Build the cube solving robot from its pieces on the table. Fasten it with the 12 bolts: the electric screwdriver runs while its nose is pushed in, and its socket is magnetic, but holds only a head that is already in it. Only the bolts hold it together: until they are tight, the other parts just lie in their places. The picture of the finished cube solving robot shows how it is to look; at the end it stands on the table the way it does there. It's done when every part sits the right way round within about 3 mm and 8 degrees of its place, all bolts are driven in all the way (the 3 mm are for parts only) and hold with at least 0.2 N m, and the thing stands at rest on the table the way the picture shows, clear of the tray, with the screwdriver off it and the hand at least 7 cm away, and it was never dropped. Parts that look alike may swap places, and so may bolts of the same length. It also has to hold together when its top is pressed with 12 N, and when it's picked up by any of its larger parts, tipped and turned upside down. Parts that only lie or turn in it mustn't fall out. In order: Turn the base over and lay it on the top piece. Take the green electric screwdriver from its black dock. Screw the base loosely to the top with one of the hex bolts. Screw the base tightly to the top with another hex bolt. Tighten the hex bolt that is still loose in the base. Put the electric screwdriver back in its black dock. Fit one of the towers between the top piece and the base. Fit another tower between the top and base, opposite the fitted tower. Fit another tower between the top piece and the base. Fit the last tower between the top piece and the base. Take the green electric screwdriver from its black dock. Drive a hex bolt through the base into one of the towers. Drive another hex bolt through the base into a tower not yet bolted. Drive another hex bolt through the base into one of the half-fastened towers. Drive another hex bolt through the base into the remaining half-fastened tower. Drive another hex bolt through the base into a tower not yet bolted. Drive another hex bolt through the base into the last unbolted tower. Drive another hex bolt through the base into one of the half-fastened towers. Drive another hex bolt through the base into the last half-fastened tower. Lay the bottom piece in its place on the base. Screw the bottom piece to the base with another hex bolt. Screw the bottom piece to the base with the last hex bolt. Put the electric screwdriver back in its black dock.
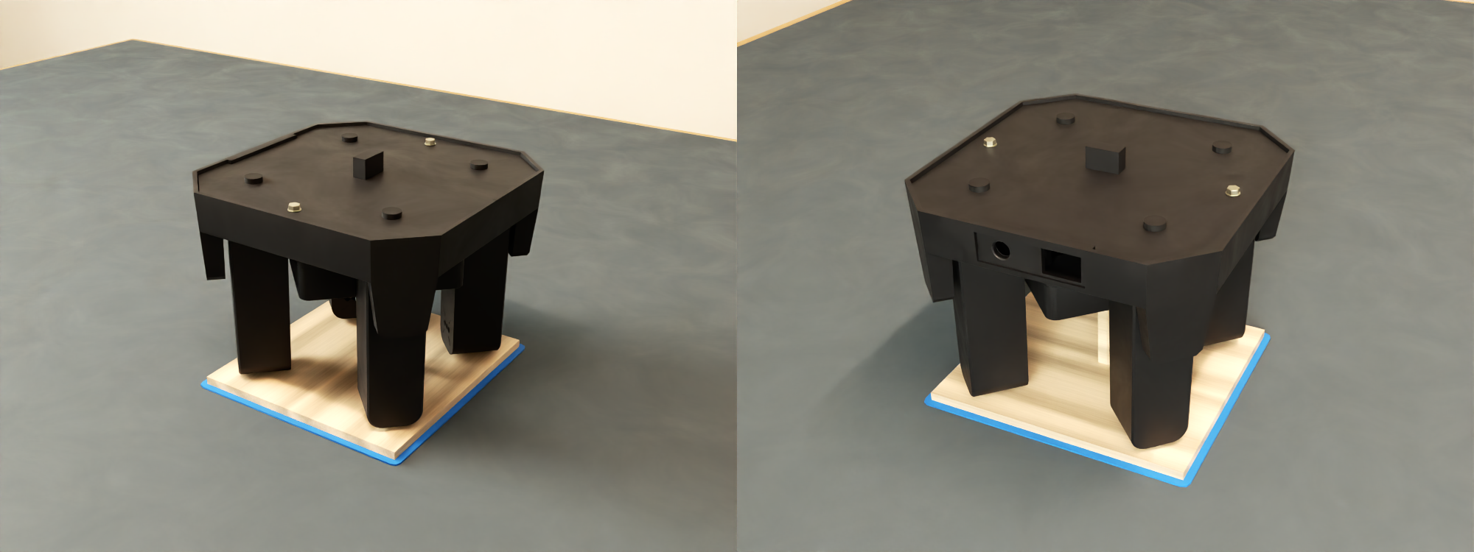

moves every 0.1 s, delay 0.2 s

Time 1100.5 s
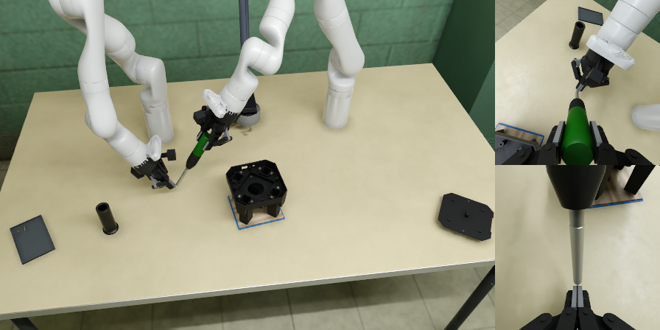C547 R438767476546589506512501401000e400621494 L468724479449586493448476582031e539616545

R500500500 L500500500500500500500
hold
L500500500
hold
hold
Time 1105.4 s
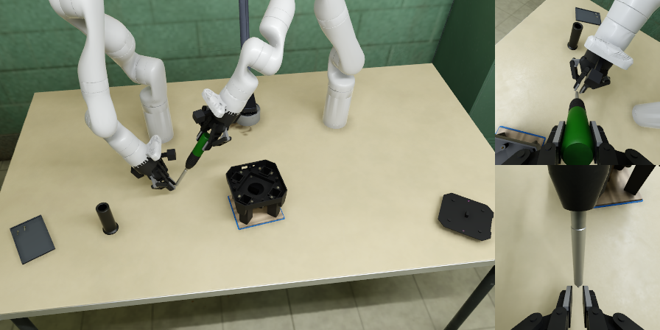C547 R438767476546589506511501401013e400621495 L468723478449586493449476583031e540616545

hold
hold
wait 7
L500498500
L501497501
L502496501
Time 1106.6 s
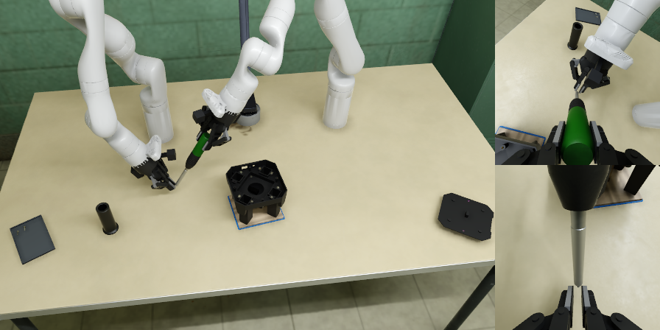C547 R438767476546589506511501401010e400621495 L468723478449586493449476583031e540616545

R500501500500500496500 L503495501
R501501500501500491500 L503494500
R500502500501500488500 L503493500
R501502500501500486500 L504493501
R500503500501500486500 L503494501
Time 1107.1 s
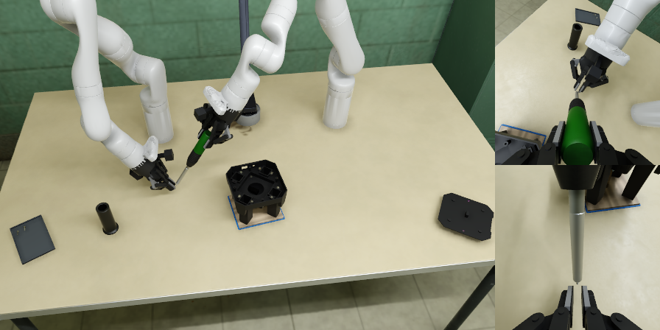C547 R439767476553585507512500401010e396623493 L469721479449586493449476583031e541615546

R501502499501500488500 L502495501
R501501500501500492500
hold
hold
hold
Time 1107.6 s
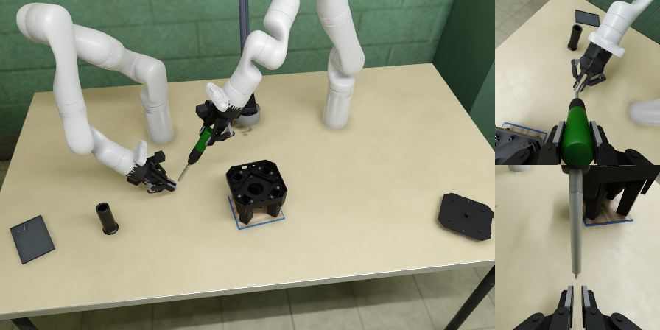C547 R439768476568573508512500401010e381633487 L470719479449586493449476583031e543614547

hold
hold
hold
hold
hold
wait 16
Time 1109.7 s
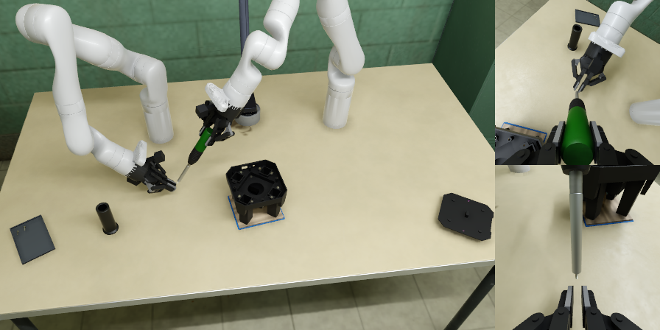C547 R439768476568573508512500401010e380633487 L470719479449586493449476583031e543614547

hold
hold
hold
hold
hold
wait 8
